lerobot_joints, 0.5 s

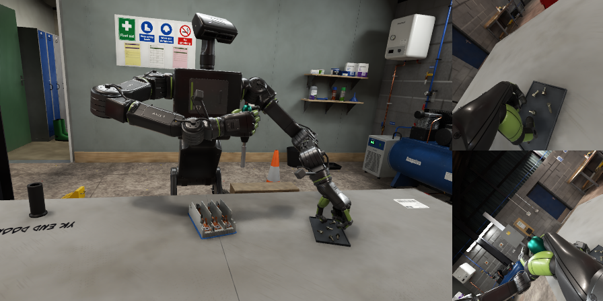R joints 81 29 -99 95 28 35 139, 395 113 340, -68 73 11, 73 66 15, 0, tips 35 63 103, 20 37 68, 6 36 68, -9 32 65, -21 30 63. L joints 37 39 -42 85 18 -76 64, 570 335 16, 0 0 -100, -84 -55 0, 17, tips 17 -24 106, 17 -69 108, 6 -43 74, -10 -40 66, -21 -39 60. Torso joints 404. Base. Camera 1237 -176 441, -94 22 -25, 21 98 6
{"right_j1.pos": 81.1, "right_j2.pos": 28.6, "right_j3.pos": -98.7, "right_j4.pos": 95.2, "right_j5.pos": 28.4, "right_j6.pos": 35.3, "right_j7.pos": 138.7, "right_grip.pos": 0, "right_thumb_x.pos": 34.7, "right_thumb_y.pos": 63.1, "right_thumb_z.pos": 103.1, "right_index_x.pos": 19.8, "right_index_y.pos": 37.2, "right_index_z.pos": 68.3, "right_middle_x.pos": 5.6, "right_middle_y.pos": 36.4, "right_middle_z.pos": 68.4, "right_ring_x.pos": -9.0, "right_ring_y.pos": 32.3, "right_ring_z.pos": 64.7, "right_little_x.pos": -21.3, "right_little_y.pos": 30.3, "right_little_z.pos": 62.7, "left_j1.pos": 36.8, "left_j2.pos": 39.2, "left_j3.pos": -41.5, "left_j4.pos": 85.0, "left_j5.pos": 18.0, "left_j6.pos": -75.6, "left_j7.pos": 63.8, "left_grip.pos": 18, "left_thumb_x.pos": 16.8, "left_thumb_y.pos": -24.3, "left_thumb_z.pos": 106.1, "left_index_x.pos": 17.0, "left_index_y.pos": -69.1, "left_index_z.pos": 107.7, "left_middle_x.pos": 6.2, "left_middle_y.pos": -43.5, "left_middle_z.pos": 74.3, "left_ring_x.pos": -10.0, "left_ring_y.pos": -40.3, "left_ring_z.pos": 66.3, "left_little_x.pos": -21.3, "left_little_y.pos": -39.1, "left_little_z.pos": 59.8, "t1.pos": 404.3, "forward.pos": 0.0, "left.pos": 0.0, "turn_left.pos": 0.0}

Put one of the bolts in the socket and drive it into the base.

{"right_j1.pos": 81.3, "right_j2.pos": 28.6, "right_j3.pos": -98.8, "right_j4.pos": 95.3, "right_j5.pos": 28.3, "right_j6.pos": 35.2, "right_j7.pos": 138.8, "right_grip.pos": 0, "right_thumb_x.pos": 34.1, "right_thumb_y.pos": 64.3, "right_thumb_z.pos": 102.3, "right_index_x.pos": 20.0, "right_index_y.pos": 47.0, "right_index_z.pos": 57.3, "right_middle_x.pos": 5.5, "right_middle_y.pos": 45.4, "right_middle_z.pos": 56.4, "right_ring_x.pos": -11.0, "right_ring_y.pos": 42.3, "right_ring_z.pos": 49.7, "right_little_x.pos": -23.1, "right_little_y.pos": 40.4, "right_little_z.pos": 45.8, "left_j1.pos": 35.7, "left_j2.pos": 38.4, "left_j3.pos": -41.9, "left_j4.pos": 83.4, "left_j5.pos": 16.8, "left_j6.pos": -73.5, "left_j7.pos": 64.5, "left_grip.pos": 18, "left_thumb_x.pos": 16.5, "left_thumb_y.pos": -23.9, "left_thumb_z.pos": 105.9, "left_index_x.pos": 16.6, "left_index_y.pos": -69.3, "left_index_z.pos": 107.3, "left_middle_x.pos": 6.2, "left_middle_y.pos": -43.5, "left_middle_z.pos": 74.5, "left_ring_x.pos": -10.4, "left_ring_y.pos": -40.0, "left_ring_z.pos": 66.2, "left_little_x.pos": -21.0, "left_little_y.pos": -39.1, "left_little_z.pos": 59.8, "t1.pos": 404.4, "forward.pos": -0.1, "left.pos": 0.2, "turn_left.pos": 0.0}
